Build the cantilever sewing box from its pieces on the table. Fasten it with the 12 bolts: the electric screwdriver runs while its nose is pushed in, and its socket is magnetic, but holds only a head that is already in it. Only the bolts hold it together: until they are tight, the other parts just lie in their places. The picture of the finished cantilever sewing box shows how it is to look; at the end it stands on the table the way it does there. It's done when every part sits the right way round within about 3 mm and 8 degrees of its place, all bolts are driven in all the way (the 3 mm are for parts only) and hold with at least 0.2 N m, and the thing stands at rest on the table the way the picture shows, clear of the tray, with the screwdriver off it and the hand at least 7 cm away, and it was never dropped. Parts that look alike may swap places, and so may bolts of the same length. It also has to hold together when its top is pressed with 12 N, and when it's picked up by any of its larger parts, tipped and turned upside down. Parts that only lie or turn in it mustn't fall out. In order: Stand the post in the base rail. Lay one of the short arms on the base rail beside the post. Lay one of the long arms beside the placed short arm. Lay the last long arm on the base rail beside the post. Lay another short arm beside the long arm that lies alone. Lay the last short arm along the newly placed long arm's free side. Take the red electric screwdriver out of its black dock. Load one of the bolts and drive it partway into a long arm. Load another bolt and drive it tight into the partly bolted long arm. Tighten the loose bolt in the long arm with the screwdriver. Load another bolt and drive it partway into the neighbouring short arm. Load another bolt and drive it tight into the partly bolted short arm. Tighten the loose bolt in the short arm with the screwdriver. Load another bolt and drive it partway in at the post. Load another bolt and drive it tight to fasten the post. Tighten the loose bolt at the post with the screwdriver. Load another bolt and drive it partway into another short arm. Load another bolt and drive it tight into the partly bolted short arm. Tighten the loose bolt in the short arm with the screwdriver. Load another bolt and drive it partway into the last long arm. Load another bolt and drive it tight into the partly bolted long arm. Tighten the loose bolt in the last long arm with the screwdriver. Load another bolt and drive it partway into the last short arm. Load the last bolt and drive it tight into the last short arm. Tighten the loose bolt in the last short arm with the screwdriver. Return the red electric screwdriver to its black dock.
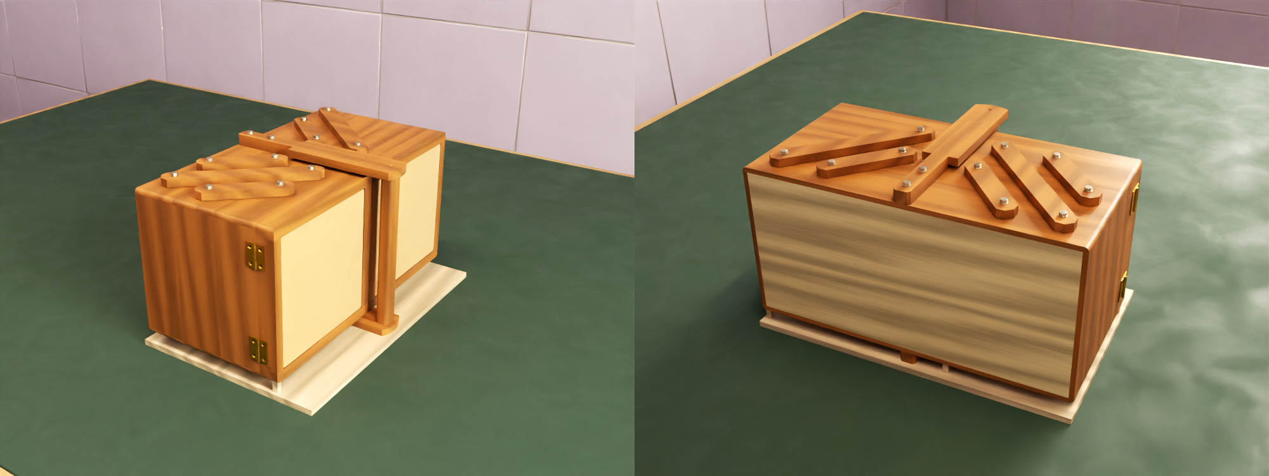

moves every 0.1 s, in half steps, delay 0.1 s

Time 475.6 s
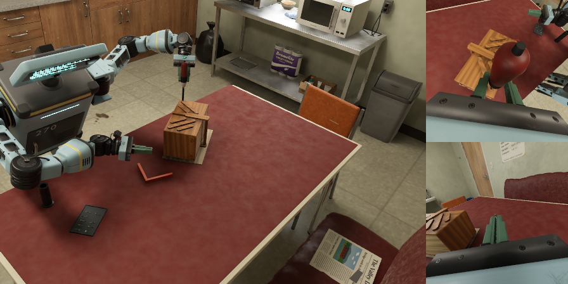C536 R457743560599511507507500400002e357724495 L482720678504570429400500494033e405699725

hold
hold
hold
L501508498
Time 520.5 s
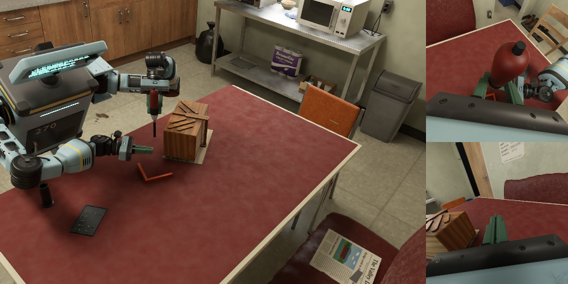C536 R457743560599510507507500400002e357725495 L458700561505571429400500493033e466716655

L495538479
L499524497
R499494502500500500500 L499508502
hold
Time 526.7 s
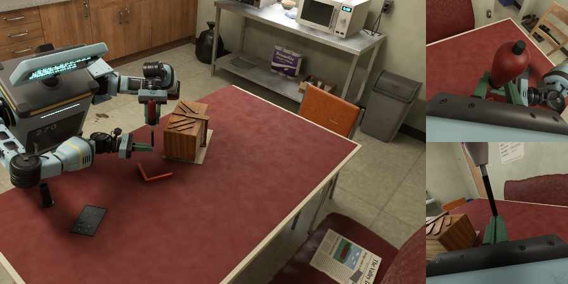C536 R458739559599510507507500400002e357723494 L457707557505570429400500493033e467719653

hold
hold
hold
hold
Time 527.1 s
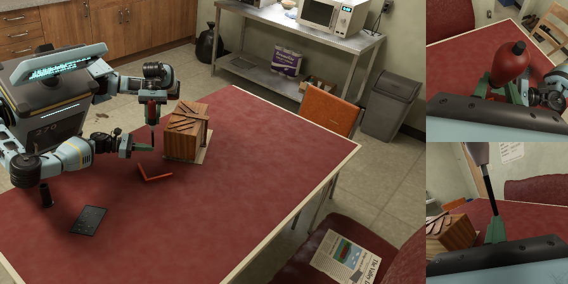C536 R457739559599510507507500400000e357723494 L457707557506570429400501493033e467719653

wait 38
R500500500500500500514
R500500500500500500511
hold
hold
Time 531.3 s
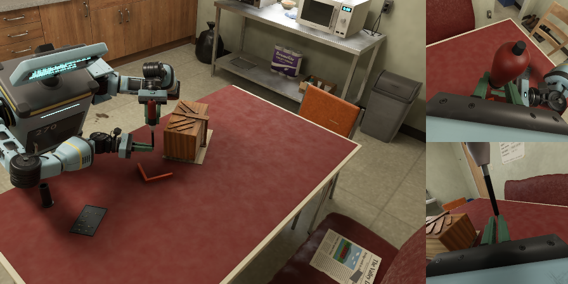C536 R457739559599510507507500400012e357723494 L457707557506570429400501493033e467719653

hold
R494504500
R481510499
R459518491500500511503 L499488502
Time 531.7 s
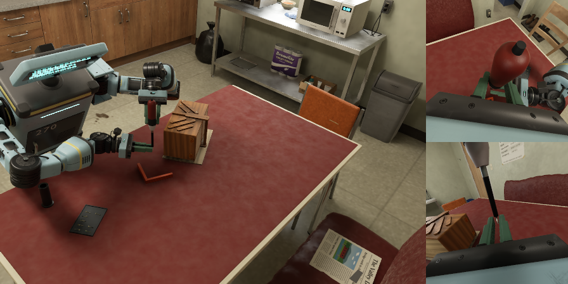C536 R457740559599510507507500400011e356723494 L457707557505571429400500493033e467719653

R436524482502500524500 L499476502
R422532468501502537500 L502464518
R417540458502502546500e452432458 L509458544
R419544448503502548496 L517460573
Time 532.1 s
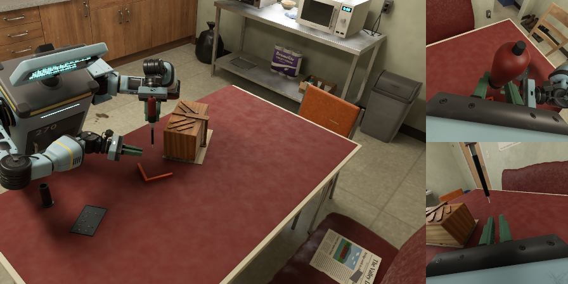C536 R444745555596526506506502400014e350718488 L457703558505570429400500493033e467717652

R421548442502502550500 L524468590
R423550437502504552500 L530482597
R426544429501504549500 L531488599
R427546428501504549500 L534492598
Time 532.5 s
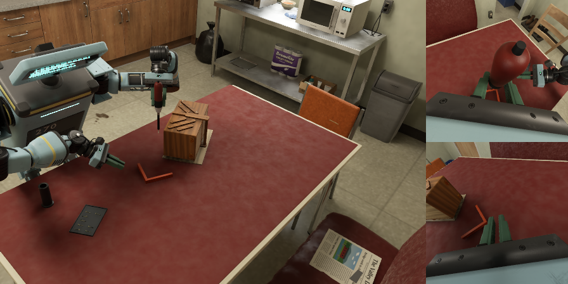C536 R427755543581559505503505400010e338703480 L462696577505570429400500493033e464715668

R426548429502504552500 L535496594
R428550430501506554500 L533498594
R429552428499506553500 L531498599500500500500
R432554432499506553500 L531502599e416452609
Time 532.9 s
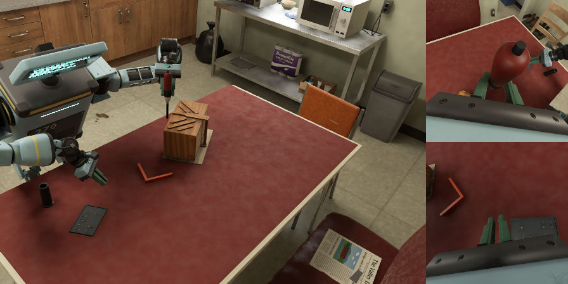C536 R411766527554584503497506400010e327692477 L470695598505570429400500493033e455713688

R437558434498506555500 L532508597e401436604
R445564443497506552500 L532514597
R455566455497506548500 L532514597
R470558472497504535500e537520510 L532516597
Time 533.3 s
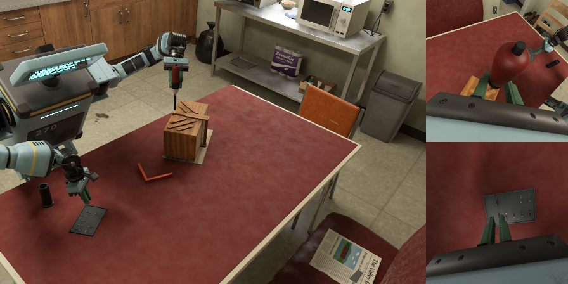C536 R397779513517598501491502400010e327692477 L476698619505570429400500493033e435701710

R487546489499502519500 L531520599e450492530
R496526499 L530524597
R497512501 L529530594
L525536580
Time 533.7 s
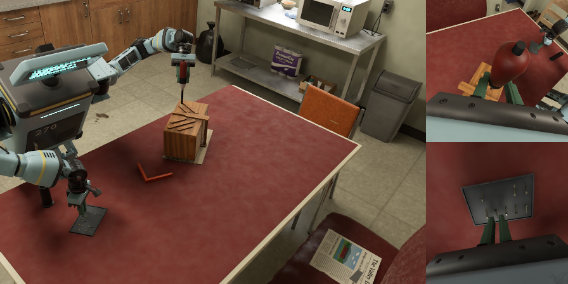C536 R393788509500600500488500401010e333697478 L482701638505570429400500493033e422697718

L520548561
L512548537
L505540515
L499524502
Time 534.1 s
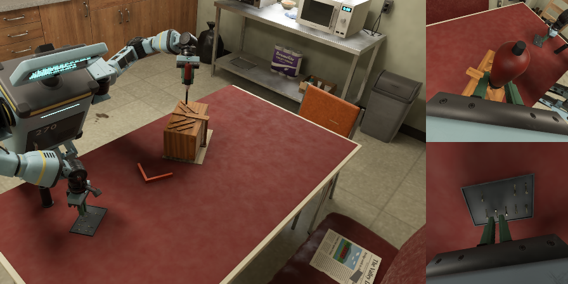C536 R393789509501600500488500401010e333697478 L488712655505570429400500493033e417698720

L498510499
hold
hold
hold
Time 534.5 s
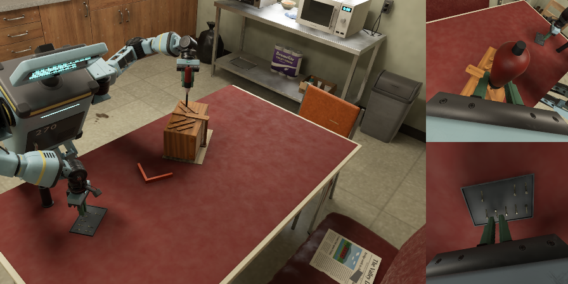C536 R393789509501600500488500401010e333697478 L488715655505570429400500493033e416698721

hold
hold
hold
hold
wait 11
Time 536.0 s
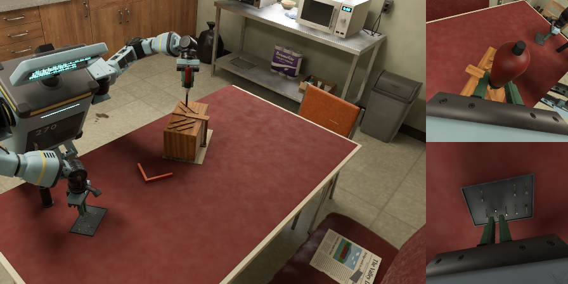C536 R393789509501600500488500401010e333697478 L488715655505570429400500493033e416698721

hold
hold
hold
hold
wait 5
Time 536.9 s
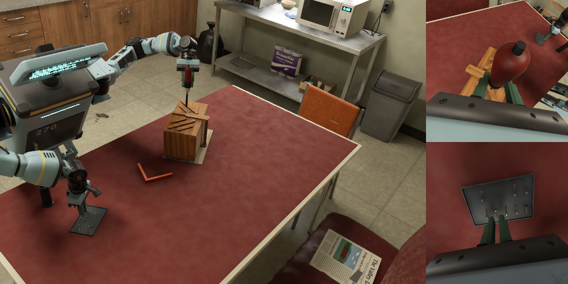C536 R393789509501600500488500401010e333697478 L488715655505570429400500493033e416698721

hold
hold
hold
hold
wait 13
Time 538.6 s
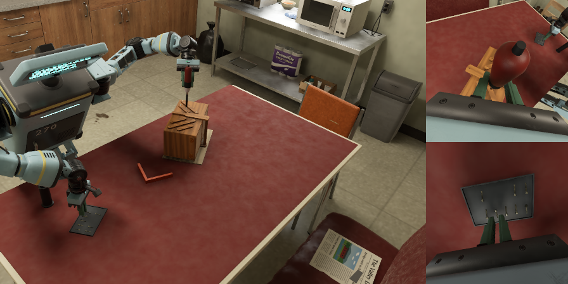C536 R393789509501600500488500401010e333697478 L488715655505570429400500493033e416698721

hold
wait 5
L502498501
R500504500 L507500498
R500506500499498502500 L510504497
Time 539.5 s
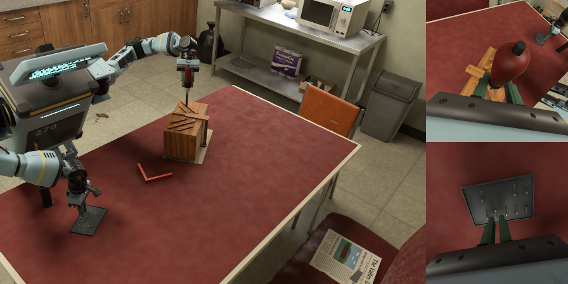C536 R393789509501600500488500401010e333697478 L488715655505570429400500493033e416698721

R502508501
R501508503500498500500 L503502499
R499508502500496500500 L500502500
R500506500 L501502498
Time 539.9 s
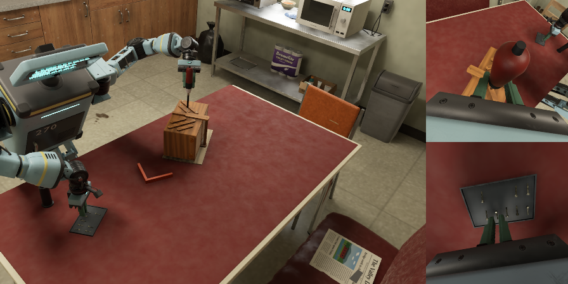C536 R394790510500600499490499401010e334698479 L489716654505570429400500493033e418699720

R500506500 L501502496
R500504500
R500504500 L500502500
R501504498
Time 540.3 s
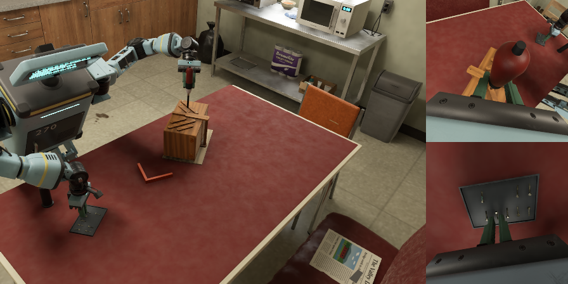C536 R393791510500600499491499400010e334699479 L489716654505570429400500493033e418699720

L499502502
R500502500 L497502501
R500504500
R500504500 L499502497
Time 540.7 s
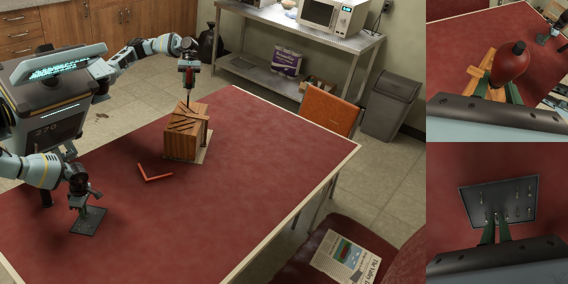C536 R394792509500600499491499400010e334699479 L489716654505570429400500493033e417699720

R500504500 L500502496
R502504501
L501502496
hold
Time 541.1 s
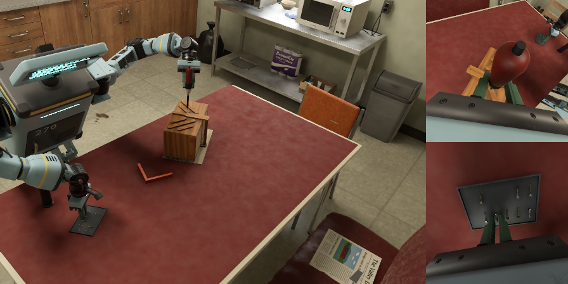C536 R394793509500600499491499400010e334700479 L489716654505570429400500493033e418699720

R500502500 L502504501
hold
R500504500 L500504500
R501504498
